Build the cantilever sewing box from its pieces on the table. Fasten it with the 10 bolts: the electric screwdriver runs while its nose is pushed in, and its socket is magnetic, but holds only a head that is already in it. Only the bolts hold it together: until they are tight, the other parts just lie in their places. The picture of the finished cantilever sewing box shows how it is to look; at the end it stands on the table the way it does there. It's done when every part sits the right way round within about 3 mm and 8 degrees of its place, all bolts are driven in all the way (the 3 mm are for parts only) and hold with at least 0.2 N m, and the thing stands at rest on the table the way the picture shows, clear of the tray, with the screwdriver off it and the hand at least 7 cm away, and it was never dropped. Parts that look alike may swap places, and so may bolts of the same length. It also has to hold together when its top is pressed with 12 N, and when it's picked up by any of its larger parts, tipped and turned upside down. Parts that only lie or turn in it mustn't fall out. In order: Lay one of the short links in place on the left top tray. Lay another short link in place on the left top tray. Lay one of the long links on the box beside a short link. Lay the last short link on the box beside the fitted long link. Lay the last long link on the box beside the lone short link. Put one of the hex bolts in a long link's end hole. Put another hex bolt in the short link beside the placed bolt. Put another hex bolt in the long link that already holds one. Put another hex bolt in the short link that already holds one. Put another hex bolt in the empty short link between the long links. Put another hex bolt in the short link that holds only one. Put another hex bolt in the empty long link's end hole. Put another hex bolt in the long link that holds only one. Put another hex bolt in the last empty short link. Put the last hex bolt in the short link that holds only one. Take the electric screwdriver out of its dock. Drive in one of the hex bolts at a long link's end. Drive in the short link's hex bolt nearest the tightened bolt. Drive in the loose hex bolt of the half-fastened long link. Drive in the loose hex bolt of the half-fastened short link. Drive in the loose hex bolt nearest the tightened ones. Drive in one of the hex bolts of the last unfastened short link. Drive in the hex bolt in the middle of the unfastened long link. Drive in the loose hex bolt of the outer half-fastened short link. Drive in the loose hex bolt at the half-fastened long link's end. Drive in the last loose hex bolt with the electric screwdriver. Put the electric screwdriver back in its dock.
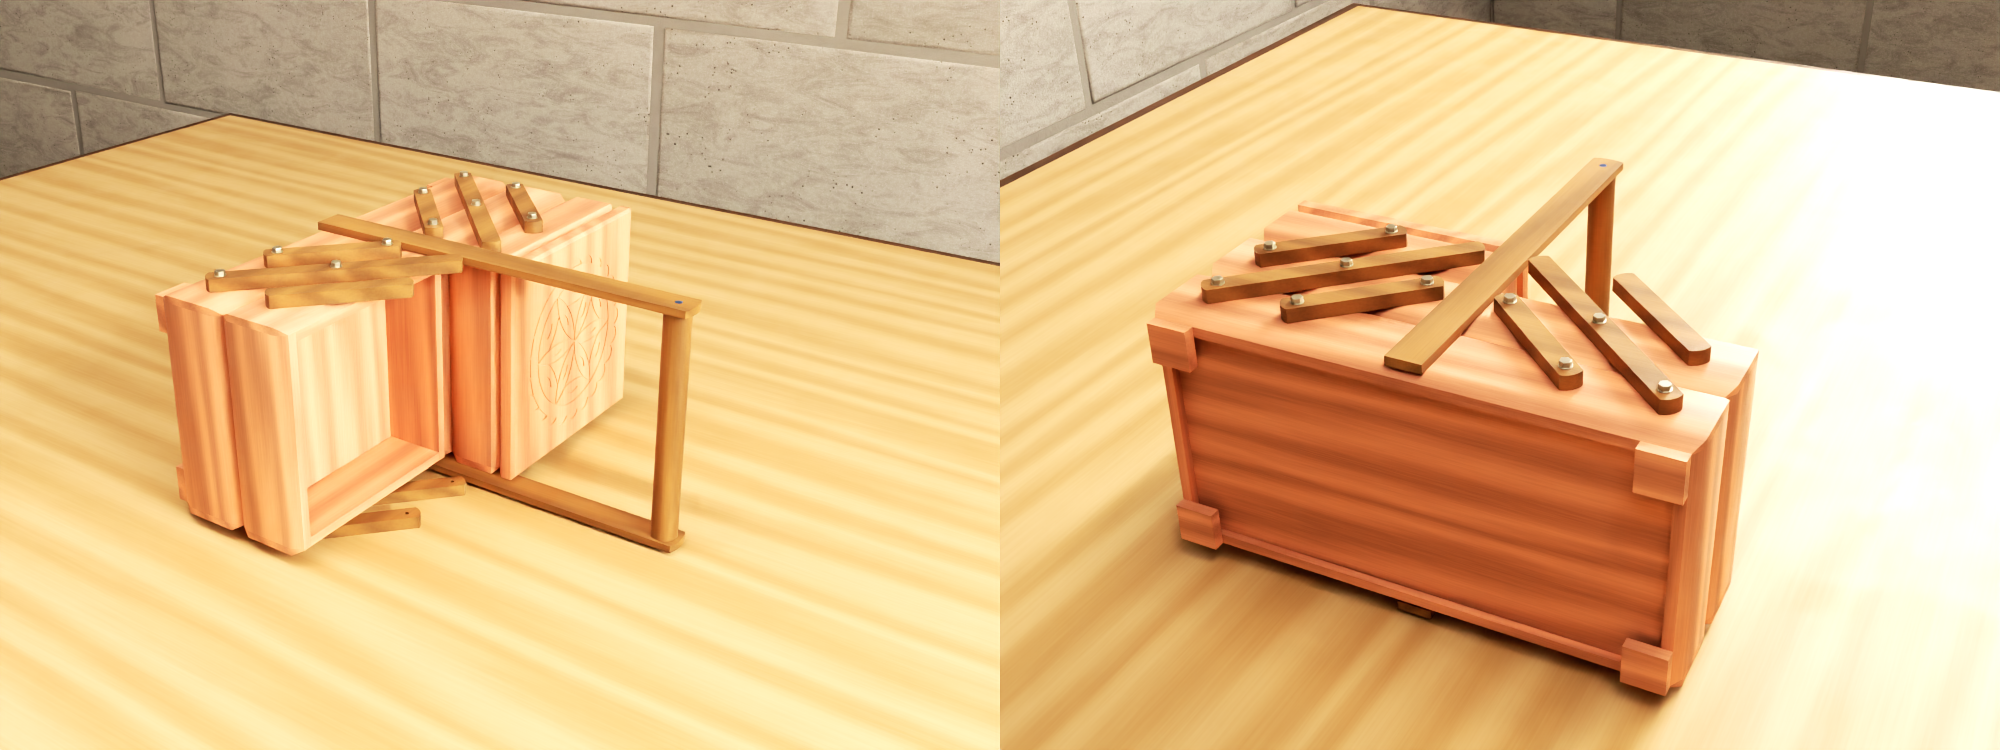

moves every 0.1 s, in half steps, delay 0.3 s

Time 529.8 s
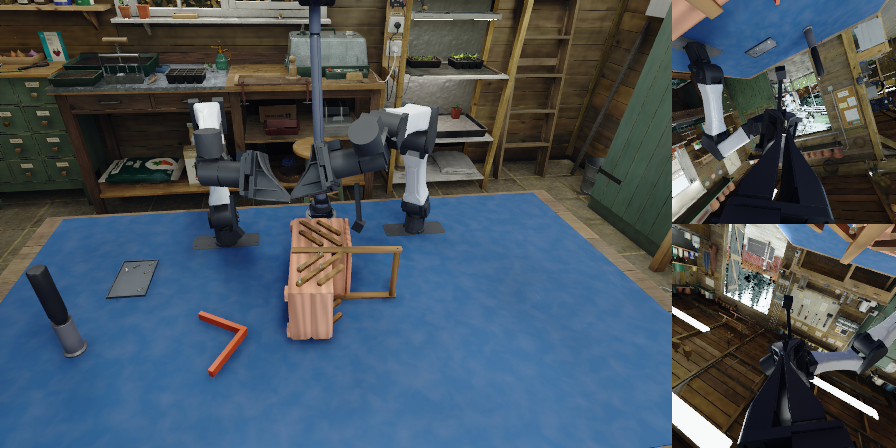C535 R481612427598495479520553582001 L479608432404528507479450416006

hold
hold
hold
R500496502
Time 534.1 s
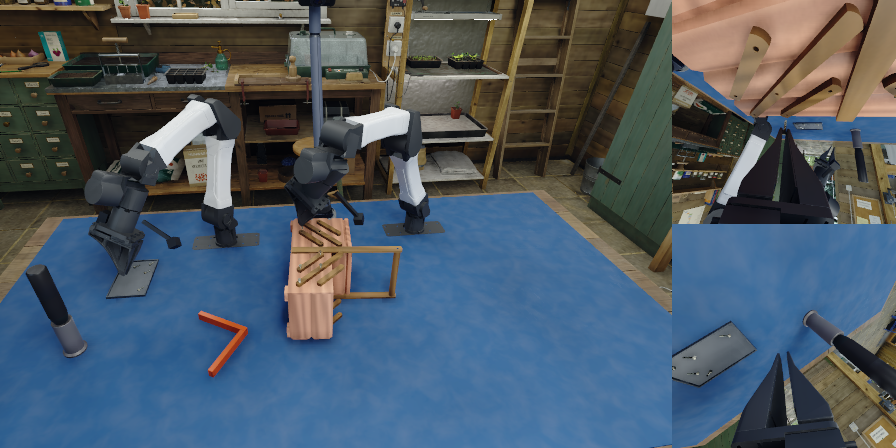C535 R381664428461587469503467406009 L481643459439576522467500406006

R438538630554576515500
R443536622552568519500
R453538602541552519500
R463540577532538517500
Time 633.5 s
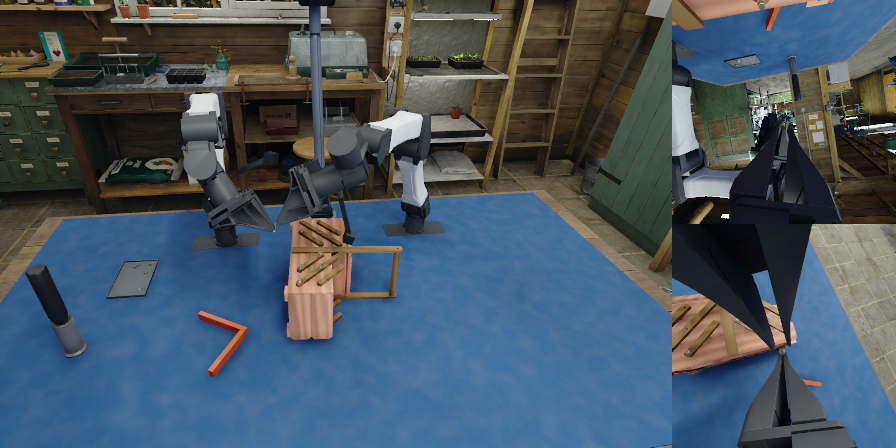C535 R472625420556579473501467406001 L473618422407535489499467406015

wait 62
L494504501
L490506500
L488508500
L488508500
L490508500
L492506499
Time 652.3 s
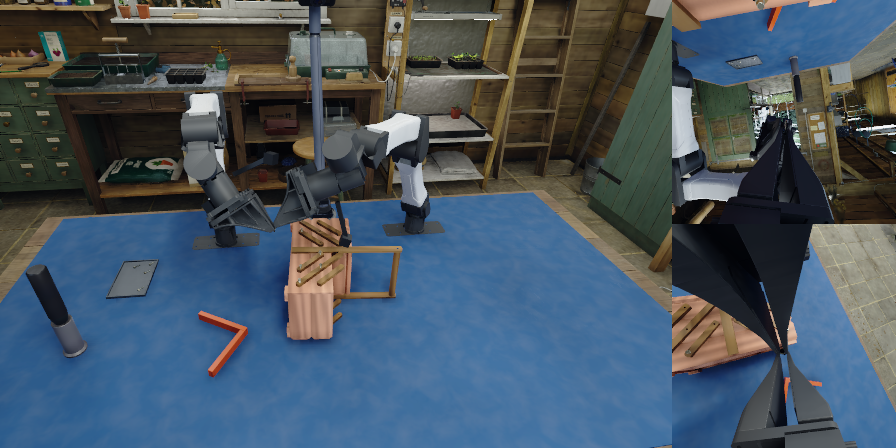C535 R472625420556579473501467405009 L471619422407535490497467406006

R496492501
R491486505
R487480508 L511502506504498499500
R480474513500498498506 L534504516509494495500
R469482513496494501500 L552512539519488493500
R454496507489492506497 L564524565528482488500
R435516501478486511500 L569544586539476484500
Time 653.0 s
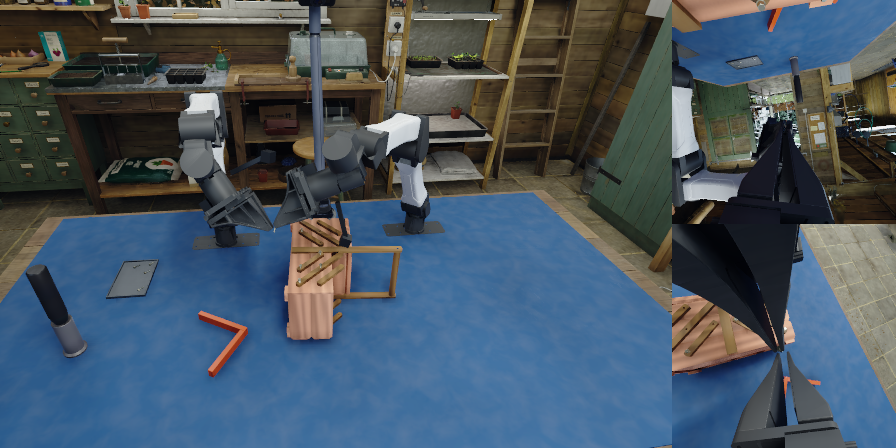C535 R470624419556578472499467406009 L471619422407535490498467405006

R414532494469482517500 L571560597544472481500
R395542495462476524500 L572568593542468481500
R383546495452472531500 L567568584537470484500
R374550499449468536500 L554566566529474486500
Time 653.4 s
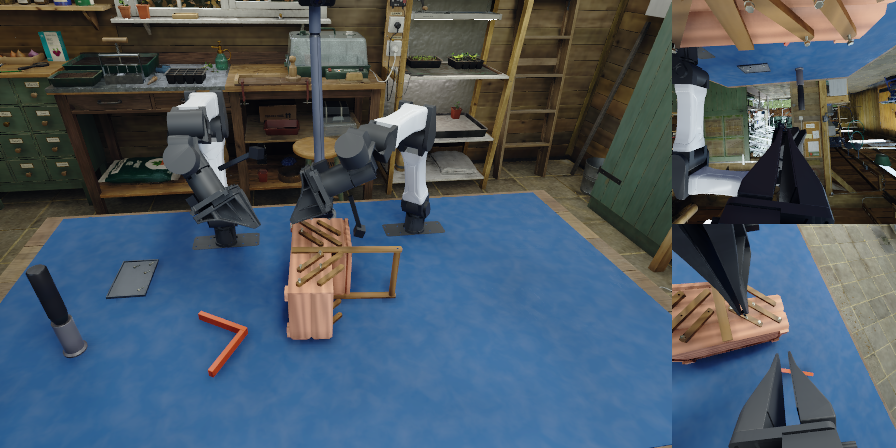C535 R462623419554578469501463407012 L480623431410541489502479402006

R371554507449466540500 L539562543520478491500
R370556515450464544500 L523550522
R371558521452462547500 L511536506
R374560528455462551500 L503522494
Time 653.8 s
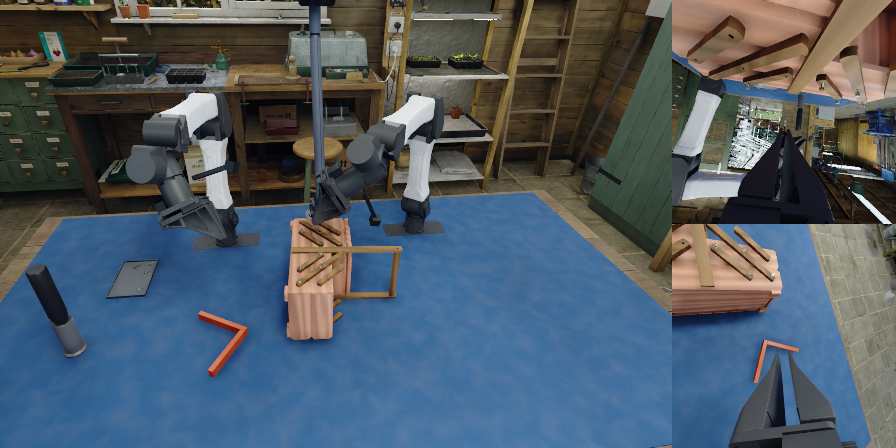C535 R444631419545579459512449415012 L490633445415551488513497401006

R375560534459462554500 L500516486
R376562540462462557500 L501512482
R377562544464464557500 L501508484
R380564551468464560500 L500504486
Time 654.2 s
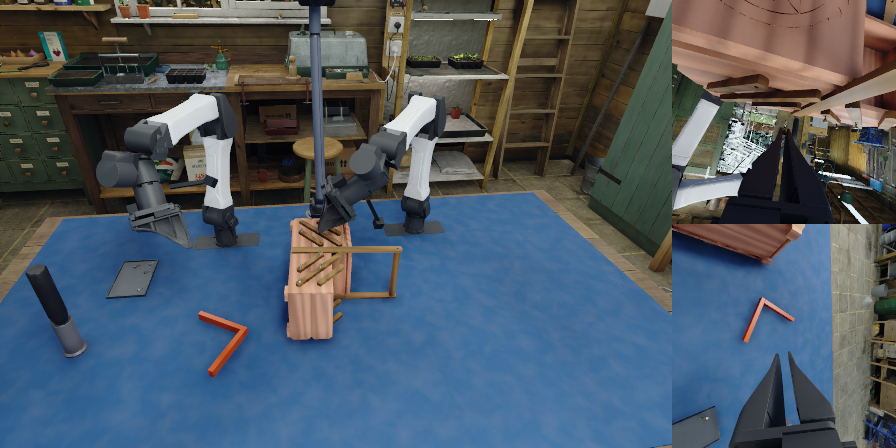C535 R424641422534579449532439427012 L492640448417554486517502402006

R385564558471462562500 L500502490
R386562564475462565500
R387562568481462568500
R388562575485462568500
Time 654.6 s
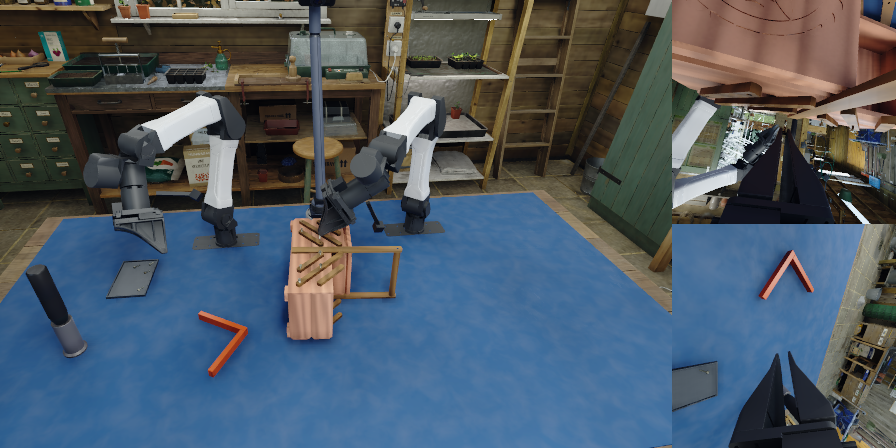C535 R406651430520579442554442439012 L493642447417553485518501402006

R389562581489462569500
R392564588494462572500
R396564590498462573500
R405562586502462571500
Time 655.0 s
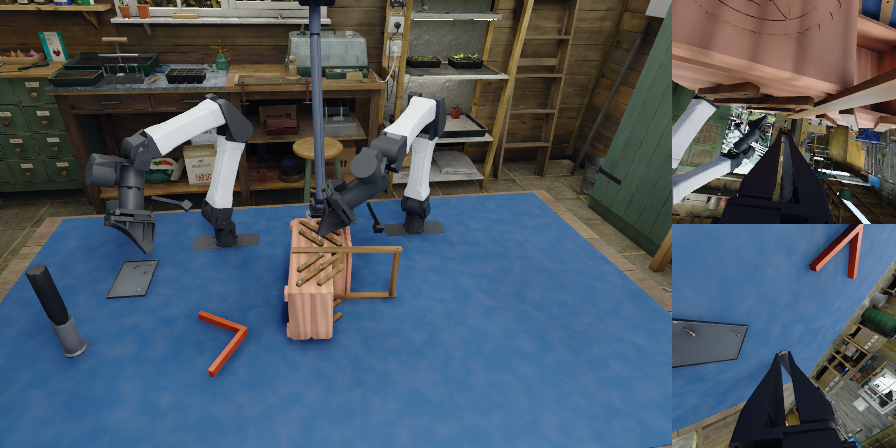C535 R390661442505578438574456450012 L493642446417553485518500402006

R414562579507464566500
R429562561509468558500
R442562541509474546500
R456552521
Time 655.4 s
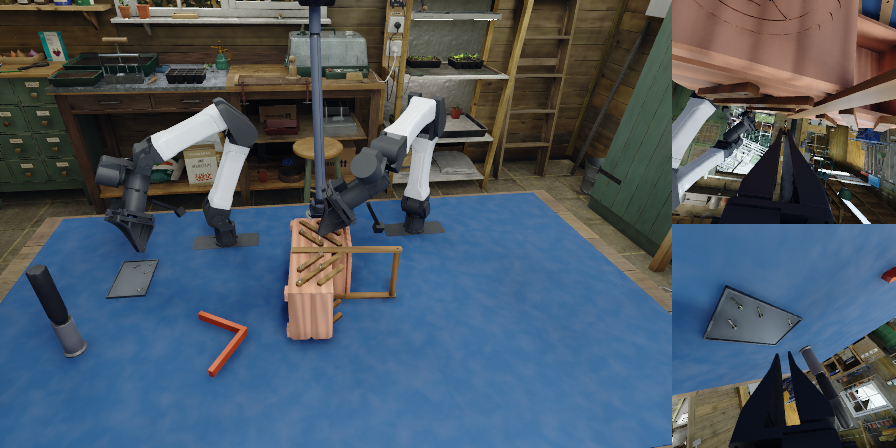C535 R377671457489579439589480458012 L493642446417553485518500402006

R465538504
R472526495
R476518496
R480512499
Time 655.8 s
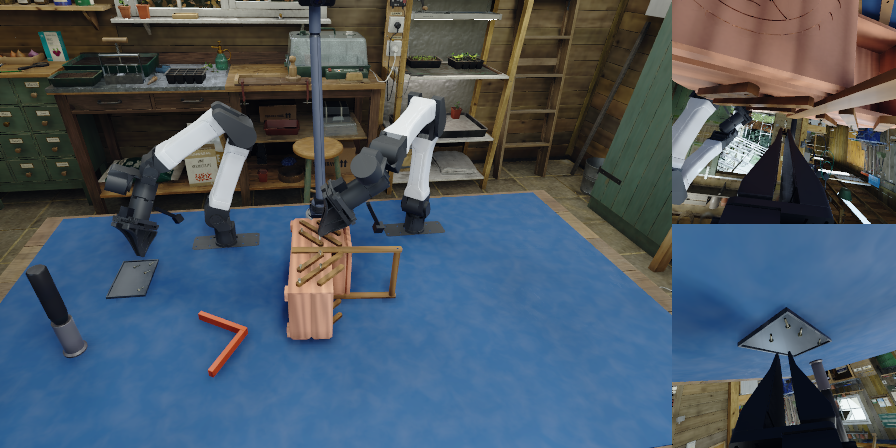C535 R371681464482579441594497467012 L493642446417553485518500402006

R482510501
hold
hold
hold
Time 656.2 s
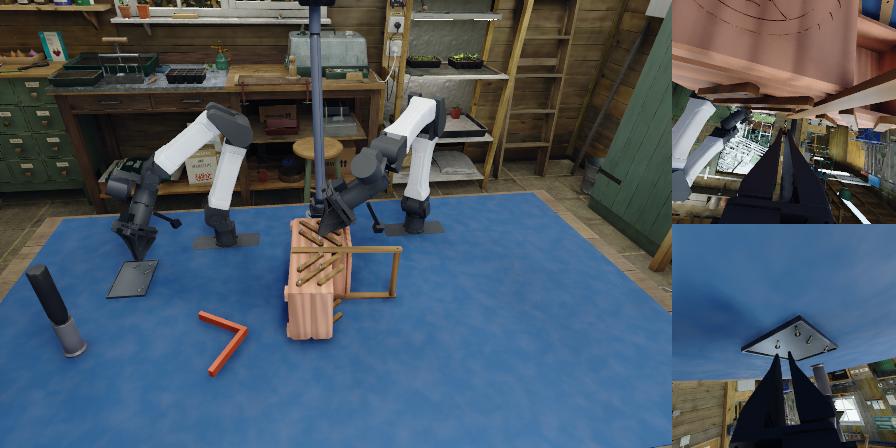C535 R369684464480578440595501469012 L493642446417553485518500402006

hold
hold
hold
R496502501
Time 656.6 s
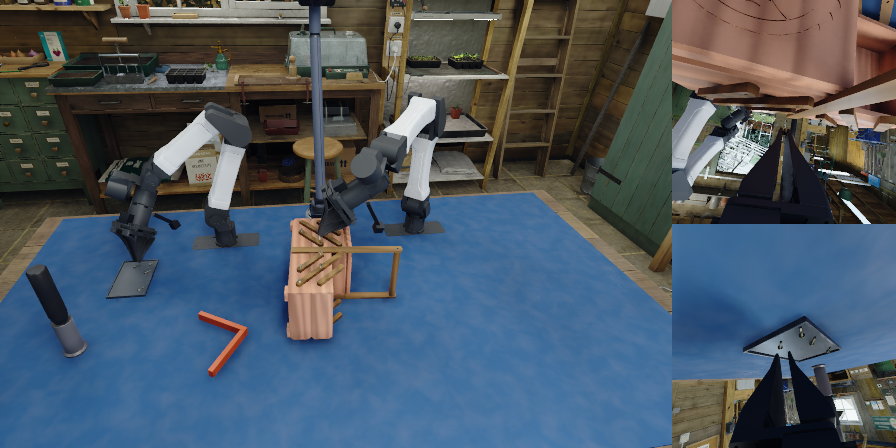C535 R368685464479577440595502469012 L493642446417553485518500402006

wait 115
R498502500500492500500 L499502496
R500504498498482500500 L501506494
R501504496498478500500 L501510496
L501510496
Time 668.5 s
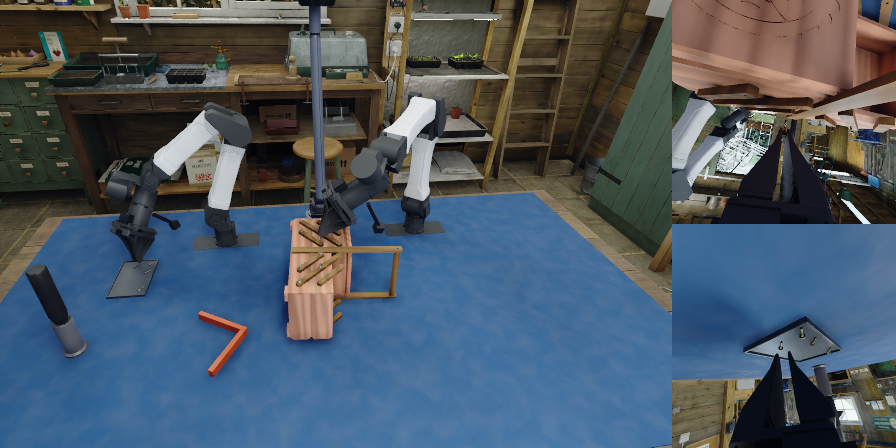C535 R368685464479577440595502469012 L493642446417553485518500402006

R507502495 L499508496
L497504495
R507500497 L497504495
L497506495
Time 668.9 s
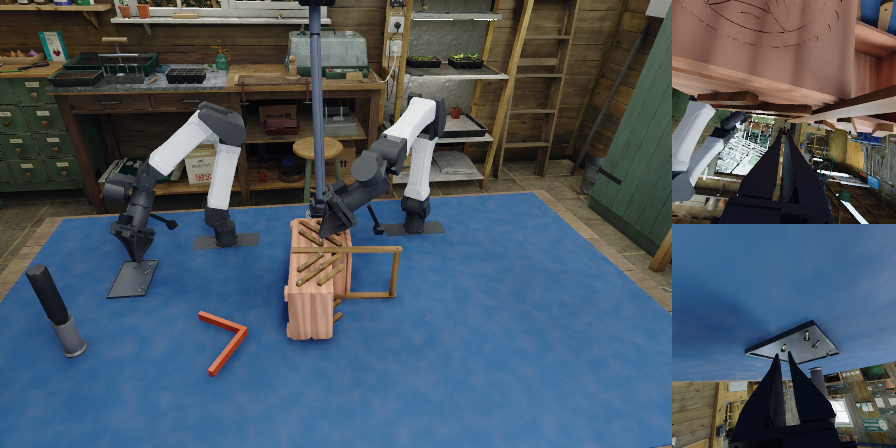C535 R367686464483577439597502476012 L493644446417554485519501402006

L499508496
L498508498
L499506496
hold
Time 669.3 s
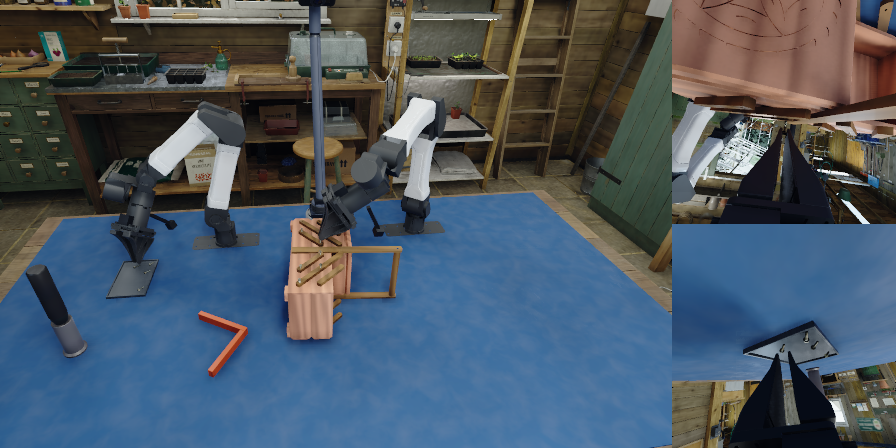C535 R368686464484577438597502478012 L493645446417553484519500402006

hold
hold
hold
hold
hold
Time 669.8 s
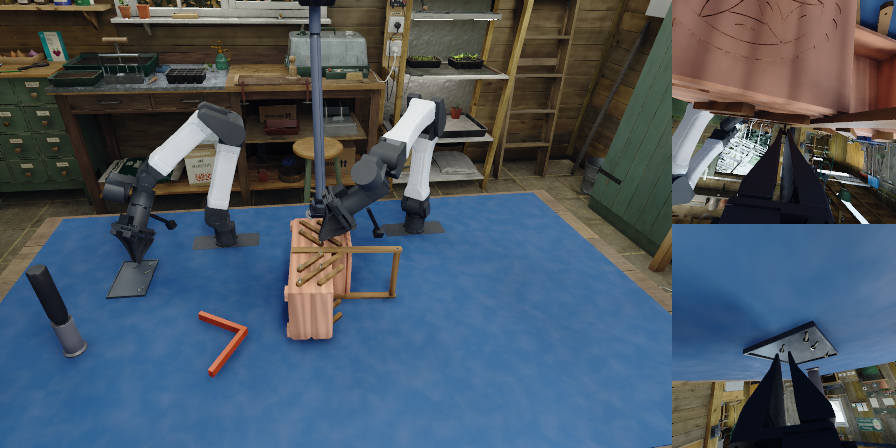C535 R368686464484577438597502478012 L493646446417553484519500402006

hold
hold
hold
hold
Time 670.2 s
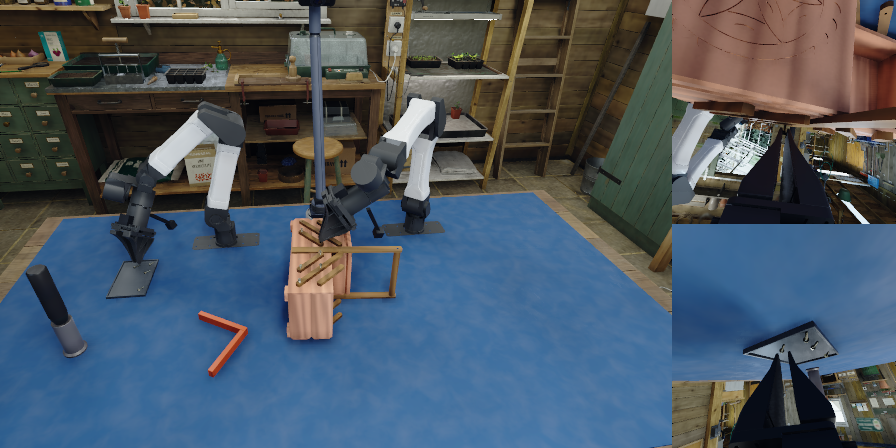C535 R368686464484577438597502478012 L493646446417553484519500402006

hold
hold
hold
hold
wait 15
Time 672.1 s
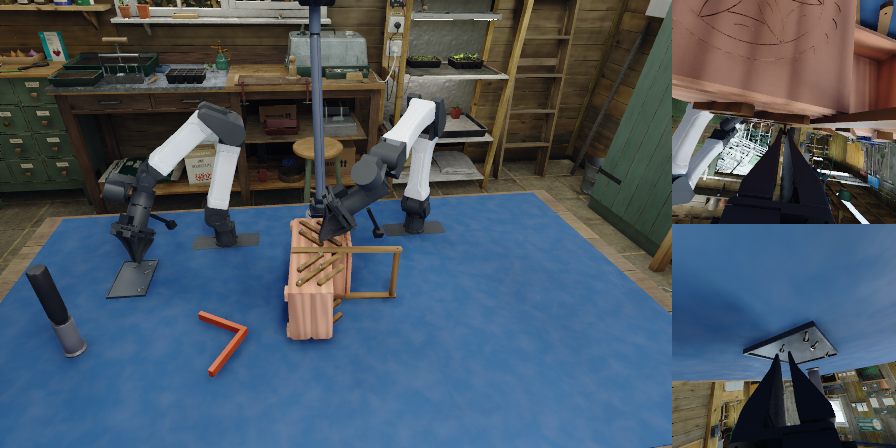C535 R368686464484577438597502478012 L493646446417553484519500402006

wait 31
R505502497 L496498499
R505506497
R505510495 L494502499
R503512494 L496504497
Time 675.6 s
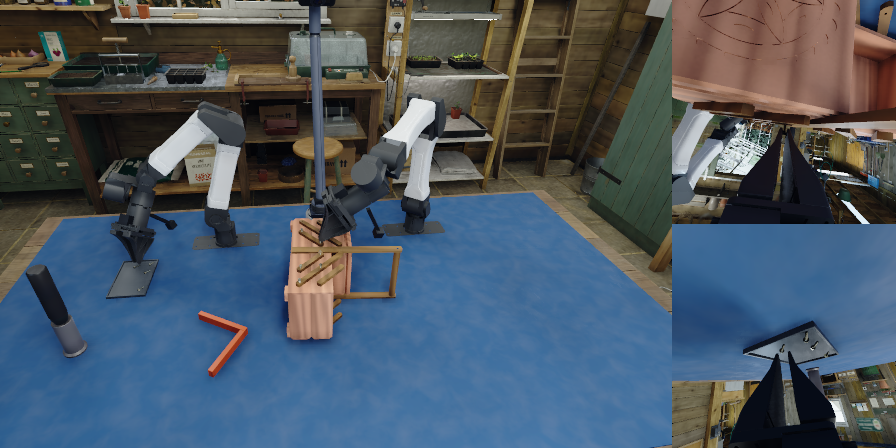C535 R368686464484577438597502478012 L493646446417553484519500402006

R499510494
R497508493 L497504495498500500514
L497502495498500500507
R497502493
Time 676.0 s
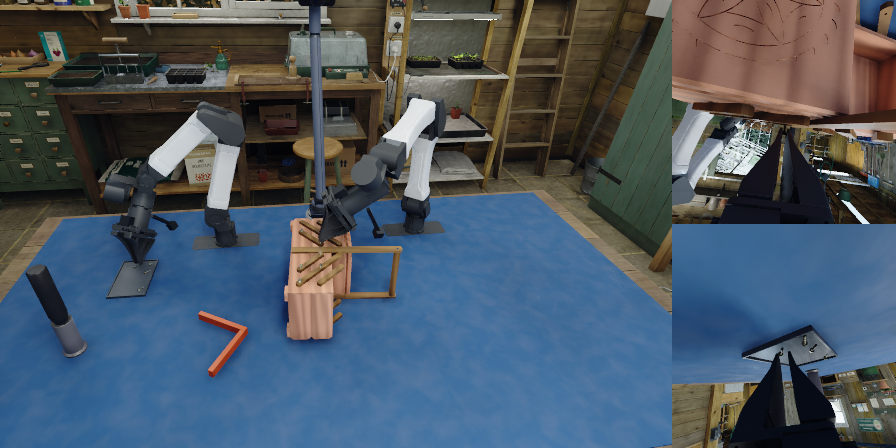C535 R369687464486578439598501478012 L493646446417553485518500402006

hold
hold
hold
R499502496498500500488 L501498496
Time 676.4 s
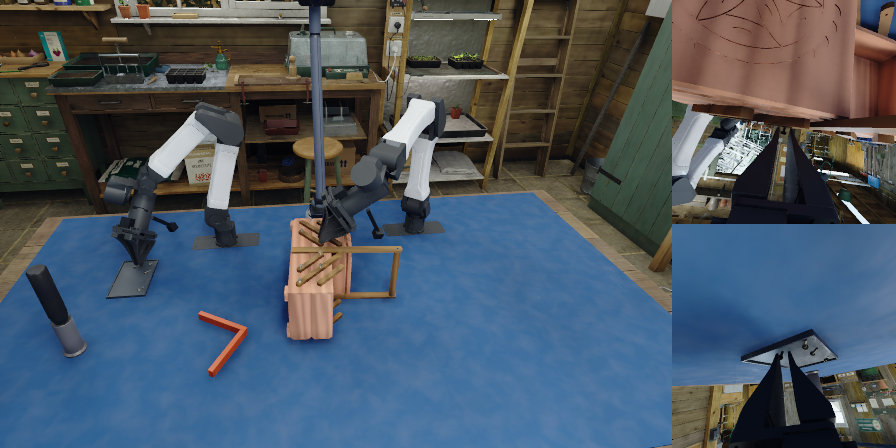C535 R368688463486578439598501479012 L492646446417553485518500402013

L501492496
L505486497
L509476497
L512470502
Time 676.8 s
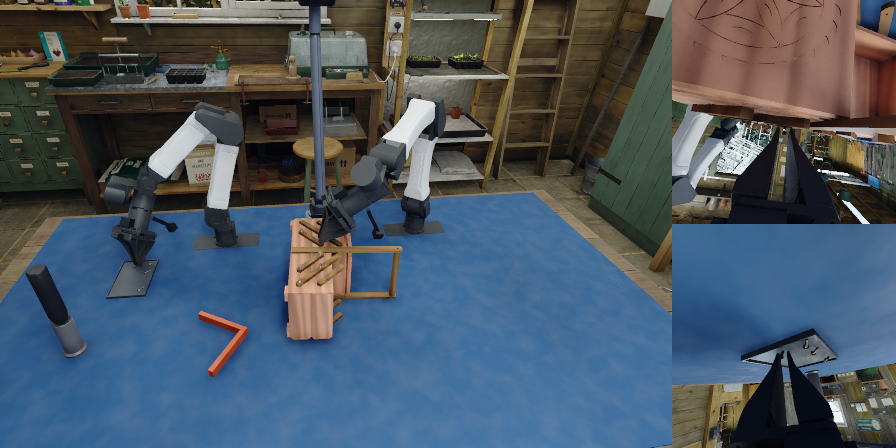C535 R368688463485577438598502479001 L492646446417553485518500402013

L512474504
L511484508502500498500
hold
hold
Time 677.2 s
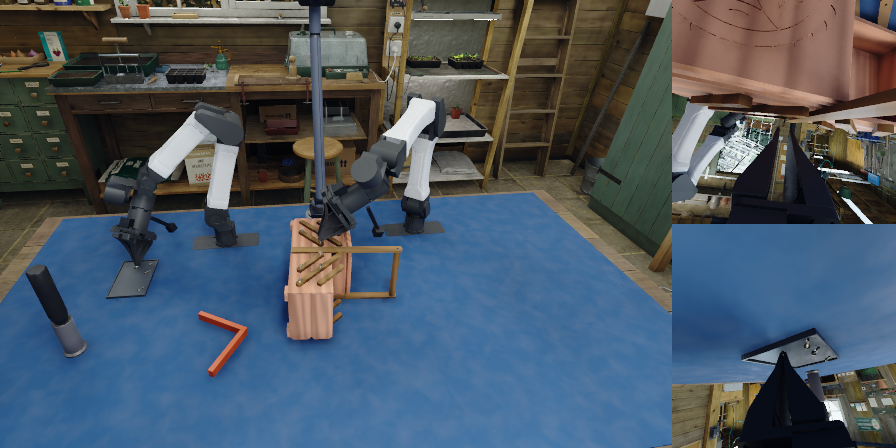C535 R368688463485577438598502479001 L493643445416552484519499402013

hold
L501498504
hold
hold
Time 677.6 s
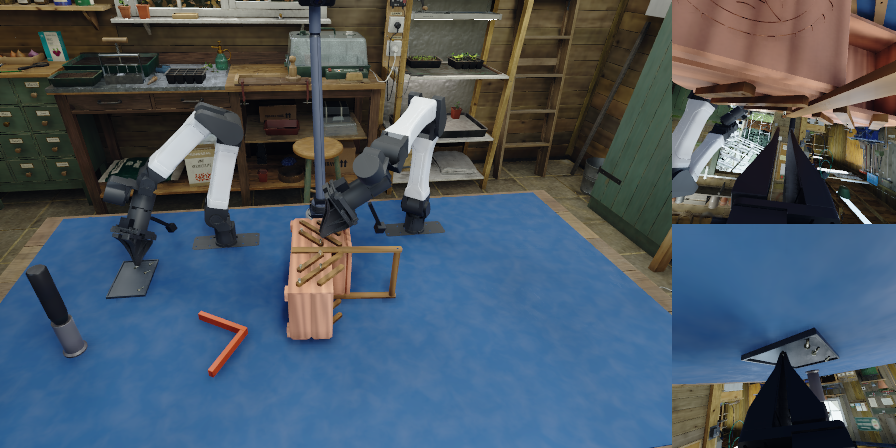C535 R368688463485577438598502479001 L494642446417553484519500402013

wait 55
L501500504500502500505
R504490499 L501492504
R502472498 L501478504502502500497
R506450489498498498500 L503454509499506504500
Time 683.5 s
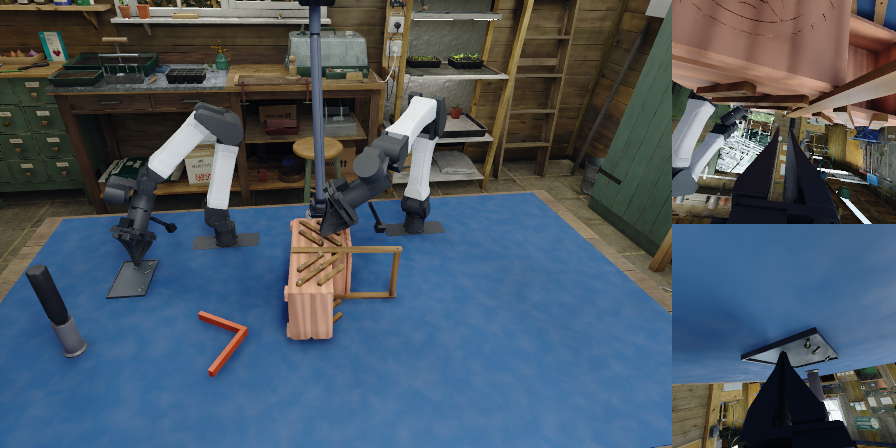C535 R368688463485577438598502479001 L494641446417553484519500402013

R512432474494494499500 L503430517496512510500
R529424448488484500500 L509410534491522515500
R546424418482472501500 L514390551488532522500
R564428395474462500500 L516382563485538528500
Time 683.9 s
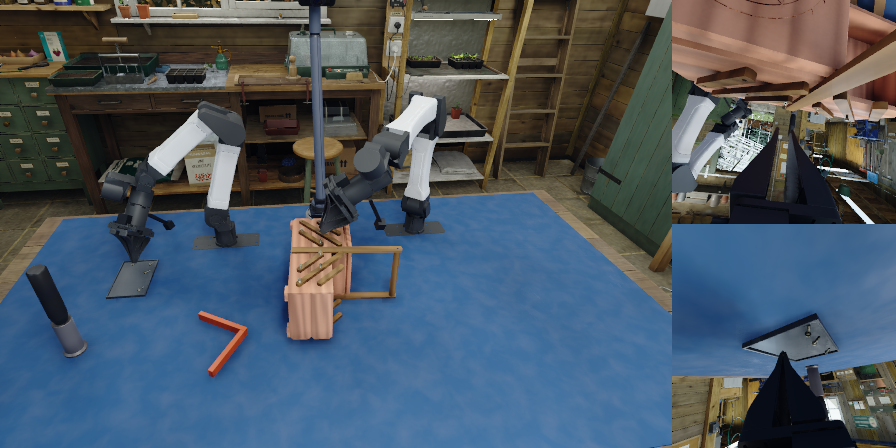C535 R367683461484576437598504480001 L494637445416552483519499402015

R580432384470458499500 L515386571485540528500
R592436384468456497500 L497410568488536524500
R602434385466454496500 L474442557491528519500
R607432394464454496500 L461474538
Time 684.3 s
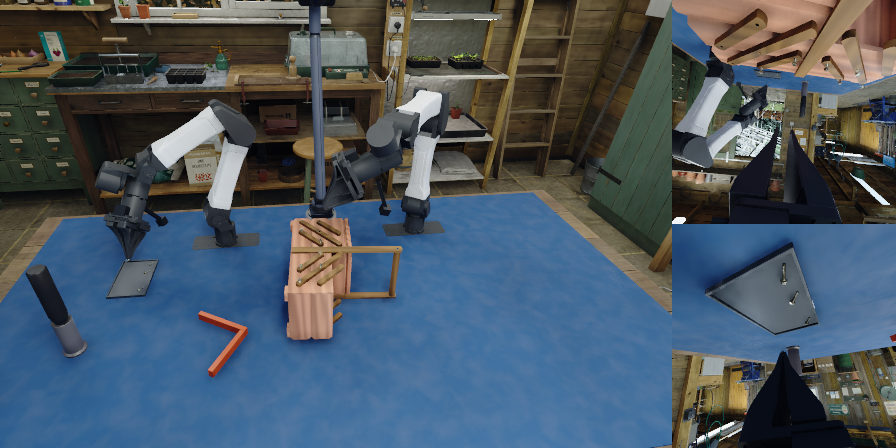C535 R370673452488571431599508491001 L496623448411543487511493401015

R615428404464454494500 L458496521
R624426415465452492500 L464500506
R630426426467452490500 L470502499499500504500
R634426437469452489500 L476502496
